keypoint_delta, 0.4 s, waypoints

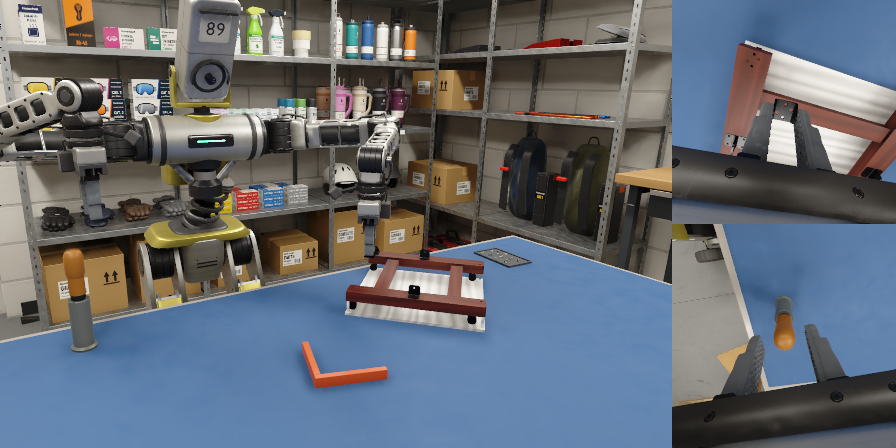R -454 232 922, 1 100 0, 58 -1 -81, 43. L 84 365 1125, 1 100 1, 18 -1 98, 23. Base. Camera 507, 0 26 96, 100 -1 0

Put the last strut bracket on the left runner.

R500501500 L464523462501500493497500503 B500500500
